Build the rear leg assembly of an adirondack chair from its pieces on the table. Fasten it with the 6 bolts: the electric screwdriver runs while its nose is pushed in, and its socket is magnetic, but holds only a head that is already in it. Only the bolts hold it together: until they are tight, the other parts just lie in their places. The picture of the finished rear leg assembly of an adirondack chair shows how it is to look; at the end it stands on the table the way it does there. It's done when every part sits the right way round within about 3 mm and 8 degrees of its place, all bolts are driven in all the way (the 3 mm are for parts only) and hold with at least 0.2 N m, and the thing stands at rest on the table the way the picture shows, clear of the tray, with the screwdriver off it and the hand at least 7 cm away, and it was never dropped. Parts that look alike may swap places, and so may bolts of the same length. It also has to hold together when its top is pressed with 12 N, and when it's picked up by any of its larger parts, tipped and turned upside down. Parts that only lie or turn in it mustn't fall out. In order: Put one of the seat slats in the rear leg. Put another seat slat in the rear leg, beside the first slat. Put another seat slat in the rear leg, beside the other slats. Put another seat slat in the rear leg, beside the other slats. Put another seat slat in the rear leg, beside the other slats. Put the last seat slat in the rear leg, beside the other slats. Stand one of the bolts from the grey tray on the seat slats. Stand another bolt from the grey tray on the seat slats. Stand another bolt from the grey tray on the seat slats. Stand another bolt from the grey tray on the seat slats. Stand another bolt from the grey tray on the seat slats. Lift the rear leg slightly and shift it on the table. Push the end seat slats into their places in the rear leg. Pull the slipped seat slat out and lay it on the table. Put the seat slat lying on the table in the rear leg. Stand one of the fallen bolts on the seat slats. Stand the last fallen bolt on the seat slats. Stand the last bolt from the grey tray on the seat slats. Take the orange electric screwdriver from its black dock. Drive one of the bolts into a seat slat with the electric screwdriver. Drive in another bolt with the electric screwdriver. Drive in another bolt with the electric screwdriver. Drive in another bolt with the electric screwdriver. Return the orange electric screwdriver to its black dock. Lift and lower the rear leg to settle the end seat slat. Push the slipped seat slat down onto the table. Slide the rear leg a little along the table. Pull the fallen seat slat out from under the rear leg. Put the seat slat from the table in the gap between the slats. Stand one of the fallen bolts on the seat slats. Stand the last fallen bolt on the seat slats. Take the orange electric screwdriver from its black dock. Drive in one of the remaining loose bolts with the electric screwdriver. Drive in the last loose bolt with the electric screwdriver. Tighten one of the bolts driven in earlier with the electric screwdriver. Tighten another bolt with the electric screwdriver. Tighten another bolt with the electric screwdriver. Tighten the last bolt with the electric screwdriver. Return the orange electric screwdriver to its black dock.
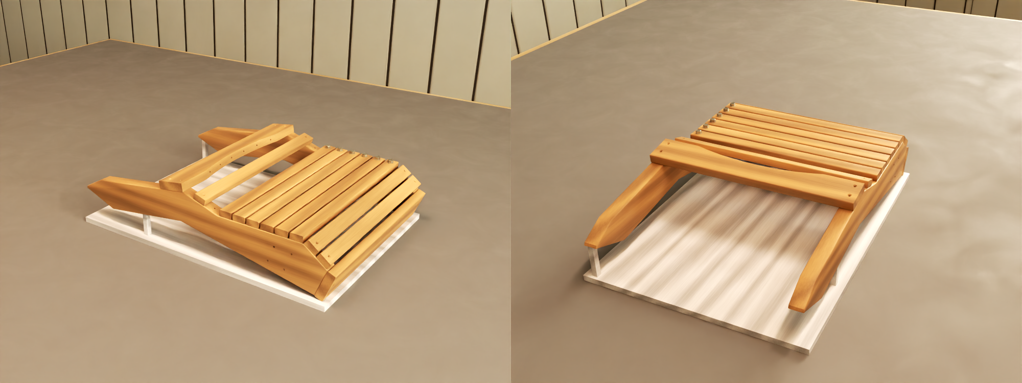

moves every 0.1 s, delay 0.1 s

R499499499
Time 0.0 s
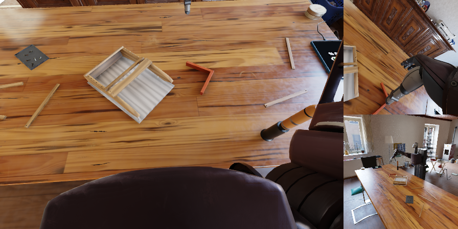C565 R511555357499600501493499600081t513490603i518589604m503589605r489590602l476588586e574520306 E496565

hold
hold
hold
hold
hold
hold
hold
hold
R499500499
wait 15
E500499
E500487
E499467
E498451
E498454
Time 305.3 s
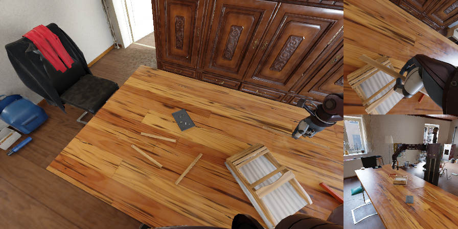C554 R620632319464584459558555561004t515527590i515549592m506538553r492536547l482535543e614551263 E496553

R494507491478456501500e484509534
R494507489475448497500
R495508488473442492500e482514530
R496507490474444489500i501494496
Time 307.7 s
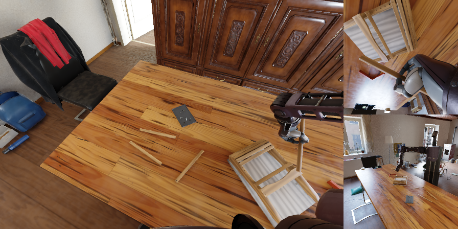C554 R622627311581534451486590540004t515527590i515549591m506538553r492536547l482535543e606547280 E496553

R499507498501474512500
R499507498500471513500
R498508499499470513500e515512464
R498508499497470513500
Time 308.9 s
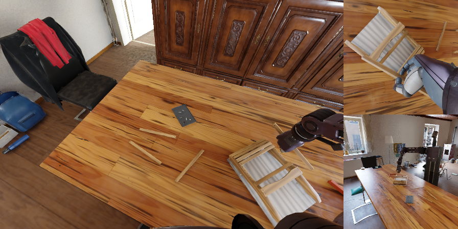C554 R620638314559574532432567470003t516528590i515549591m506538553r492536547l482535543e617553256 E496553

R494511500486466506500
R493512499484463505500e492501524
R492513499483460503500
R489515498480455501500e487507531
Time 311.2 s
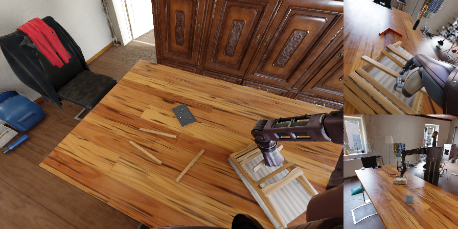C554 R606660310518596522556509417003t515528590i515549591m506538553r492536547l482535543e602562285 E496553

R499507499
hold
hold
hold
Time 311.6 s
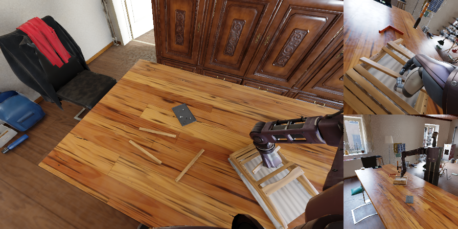C554 R605662310518596523556509417003t515528590i515549591m506538553r492536547l482535543e601564285 E496553

hold
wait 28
Rt501505498
hold
hold
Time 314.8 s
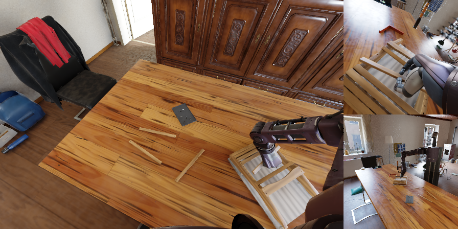C554 R605662310518596523556509417003t515528590i515549591m506538553r492536547l482535543e601564285 E496553

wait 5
Rt500505498
hold
hold
hold
R499500500499500499500
R499501501498500498500
R499503502495501495500
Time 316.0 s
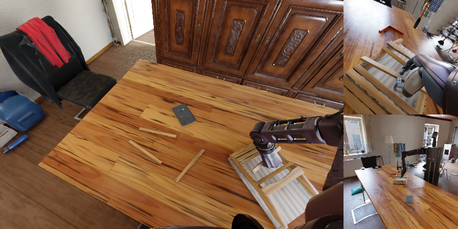C554 R605662310518596522556509417003t515528590i515549591m506538553r492536547l482535543e601564286 E496553

R498506502493501493500
R498507501493501493500
R498508500
R499507500
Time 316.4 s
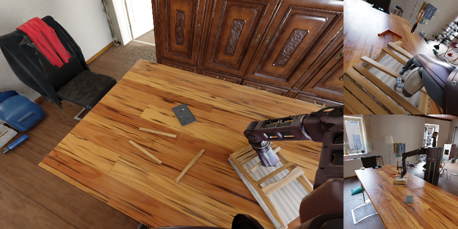C554 R606665310526596515555498417003t515528590i515549591m506538553r492536547l482535543e596568290 E496553

R500506499
R500503499
R499502499
hold
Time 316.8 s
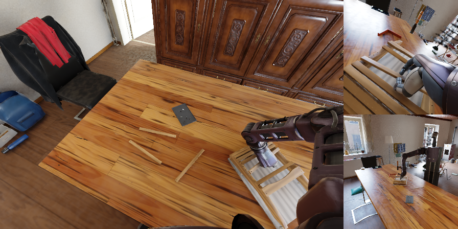C554 R606667310527595513555496417003t515528590i515549591m506538553r492536547l482535543e594570291 E496553

hold
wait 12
Rt499505498
hold
hold
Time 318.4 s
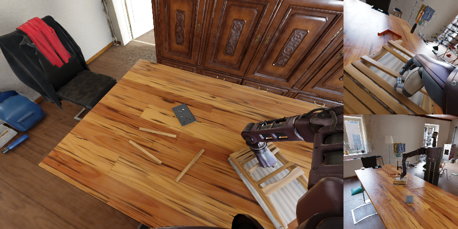C554 R606668310527595514555497417003t515528590i515549591m506538553r492536547l482535543e594571291 E496553

Rt500505498
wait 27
Rt500503499i501496498
Rt500501500i500499500
Rt500498500i500502500
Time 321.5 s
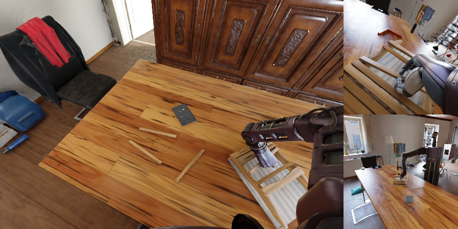C554 R606668310527595514555497417003t515528590i515549592m506538553r492536547l482535543e594571291 E496553

hold
hold
Ri500502500m500499502r500500501l500500501
Rt500498500i499503500m500500505r500498505l501498502
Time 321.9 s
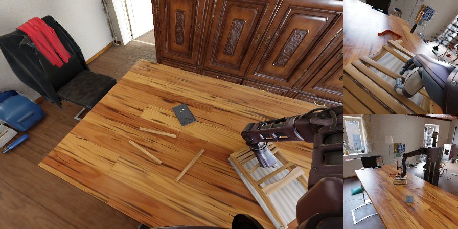C554 R606668310527595514555497417006t514526590i515551591m506538553r492536547l482535543e594571291 E496553

Ri499503500m500500505r500499504l500498504
Rm500500505r500498504l500499503
Ri500501500m500500505r500500504l500500502
Rl500501503
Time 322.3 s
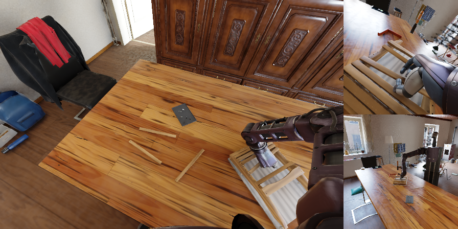C554 R606668310527595514555497417009t514525590i515554592m506537559r492534551l482533546e594571291 E496553

hold
Rr500500502l500500502
Rl501499502
hold
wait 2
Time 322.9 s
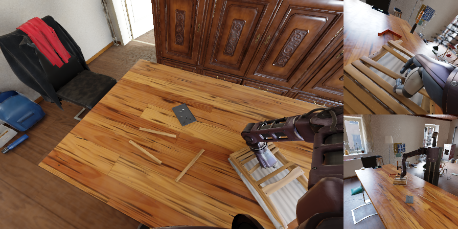C554 R606668310527595514555497417009t514525590i515554592m506537562r492534555l483533550e594571291 E496553

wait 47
R499497500
R499491500
R499482500e500484497
R500474499e499476498
R499471499e497471499
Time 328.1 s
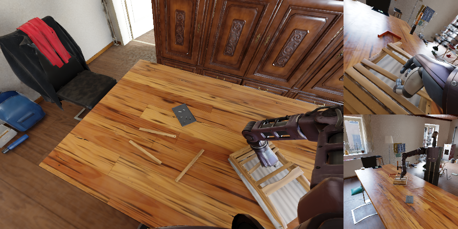C554 R605665310527595514555496417009t514525590i515554592m506537562r492534555l483533550e595570291 E496553

R499472499e497473498
R499477500e497478498
R500485499e497486498
hold
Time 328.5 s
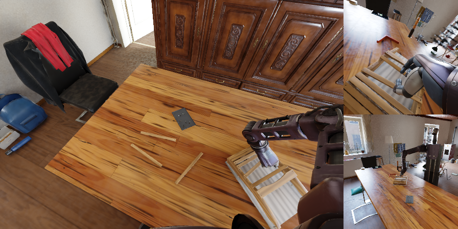C554 R606665310527595513555496417009t514525590i515554592m506537562r492534555l483533550e595570291 E496553

hold
hold
R499498500
hold
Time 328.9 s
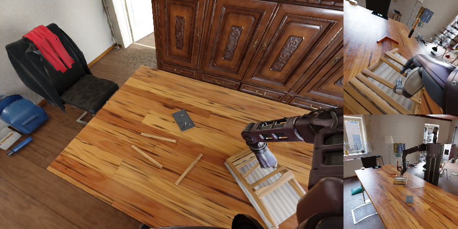C554 R606668310527595513555496417009t514524590i515554592m506537562r492534555l483533550e594571291 E496553

hold
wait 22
R499498499
R499495499
R499493499
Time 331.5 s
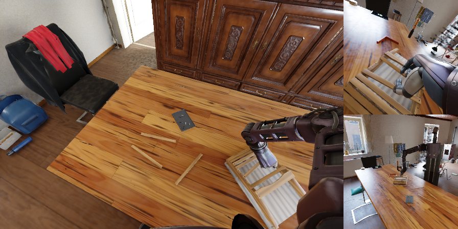C554 R606667310527595514555497417009t514524590i515554592m506537562r492534555l483533550e594571291 E496553

R499494499
hold
hold
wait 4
Re504502498
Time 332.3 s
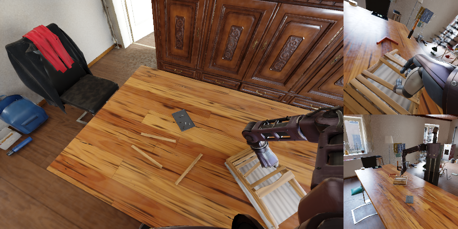C554 R605665310527595514555497417009t514524590i515554592m506537562r492534555l483533550e595569290 E496553

R499498500
Re509505494
R500498500e510506493
Re511509492
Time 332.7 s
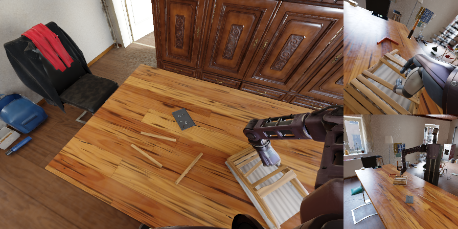C554 R606661310527595514555497417009t514524590i515554592m506537562r492534555l483533550e597565290 E496553

Re510508493
Re508508493
hold
R499500499
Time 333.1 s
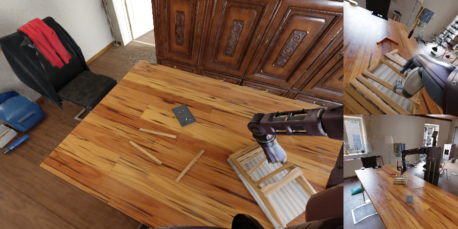C554 R606652310526595514555497417009t514524590i515554592m506537562r492534555l483533550e601560287 E496553

hold
Re503503500
hold
R499500499
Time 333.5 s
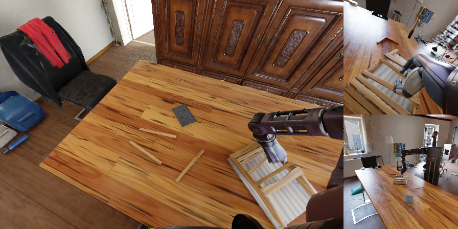C554 R606650310526595514555497417009t514524590i515554592m506537562r492534555l483533550e601559286 E496553

hold
hold
hold
hold
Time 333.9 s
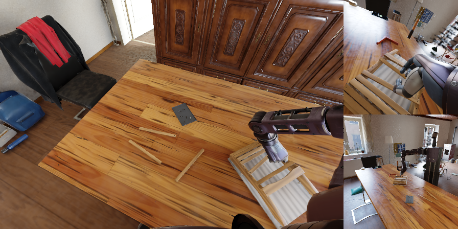C554 R606650310527595514555497417009t514524590i515554592m506537562r492534555l483533550e602558286 E496553

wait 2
R499495500
R499486499e501487500
R499482499
R500488499e500488501
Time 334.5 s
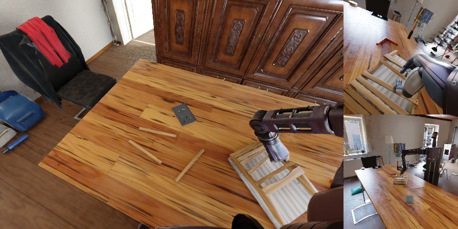C554 R605647310526595514555497417009t514524590i515554592m506537562r492534555l483533550e602557286 E496553

hold
hold
hold
hold
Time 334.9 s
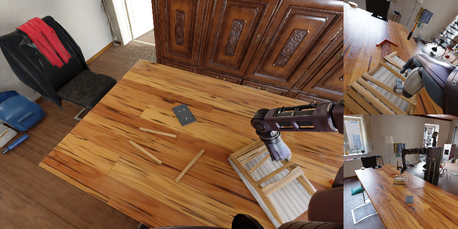C554 R606646310526595514555497417009t514524590i515554592m506537562r492534555l483533550e602555286 E496553

R499503499
R499509499e500510500
R499515499e501516499
R499514499
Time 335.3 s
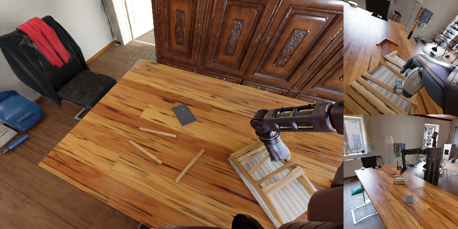C554 R606646310527595514555497417009t514524590i515554592m506537562r492534555l483533550e602554287 E496553

R499507500
hold
hold
hold
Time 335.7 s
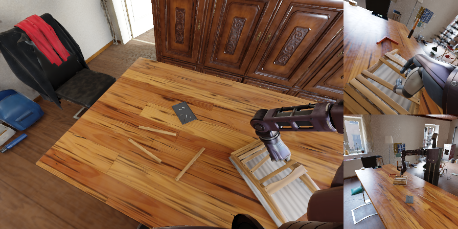C554 R606646310527595513555496417009t514524590i515554592m506537562r492534555l483533550e602555287 E496553

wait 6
R499499499
R499495499
R499491499
R499492499
hold
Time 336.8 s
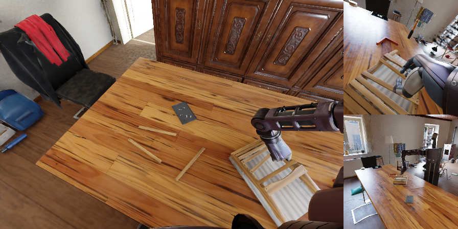C554 R606644310527595514555497417009t514524590i515554592m506537562r492534555l483533550e602554286 E496553

hold
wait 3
R499499499501501499500
R500499500502503499500
R501499501504505498500e499498502
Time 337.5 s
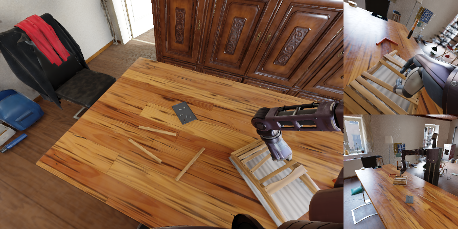C554 R606644310527595514554497416009t514524590i515554592m506537562r492534555l483533550e602553286 E496553

R502498501505508496500
R502498501507510495500
R503497501509513494500
R504498502511515493500
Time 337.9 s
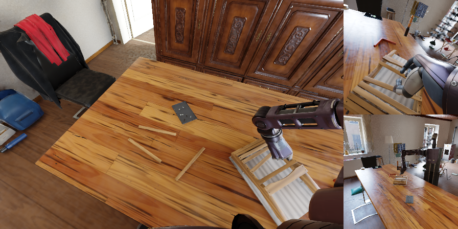C554 R607643311534592518545501410009t514524590i515554592m506537562r492534555l483533550e602552286 E496553

R505497502512518491500
R506497502513520490500
R506497501515523489500e498500502
R506496501517525489500
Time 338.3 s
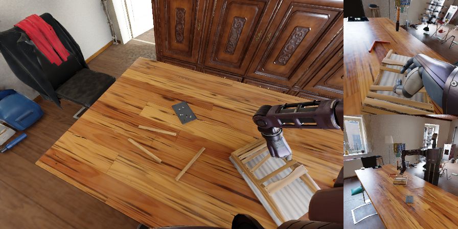C554 R610642312549584522522513403009t514524590i515554592m506537562r492534555l483533550e602553286 E496553

R506496501518526488500
R506496500519528487500
R506495499520530486500e499501501
R506495498521533485500
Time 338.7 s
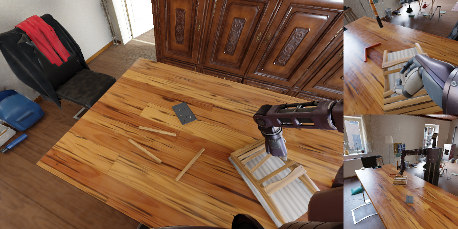C554 R614641312570569519491536407009t514524590i515554592m506537562r492534555l483533550e602555286 E496553

R504496498522535484500
R503497498523537483500
R503497498524538482500e499501502
R502497497524539482500
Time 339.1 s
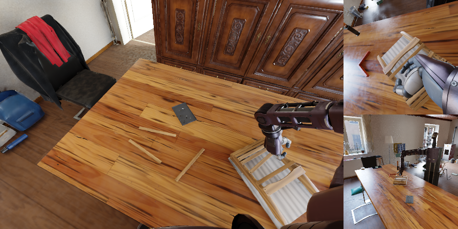C554 R617640311588548498463565434009t514524590i515554592m506537562r492534555l483533550e601557286 E496553

R500498497525540481500
R498498497526542481500e499501501
R497501498526543481500
R496502500526544481500
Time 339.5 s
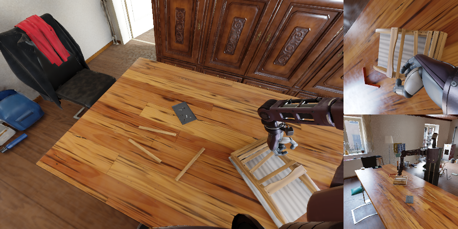C554 R617638308587532463460590484009t514524590i515554592m506537562r492534555l483533550e601557287 E496553

R495504502526545481500
R495503503526545480500e499501502
R495504505526546480500
R495505507526546480500
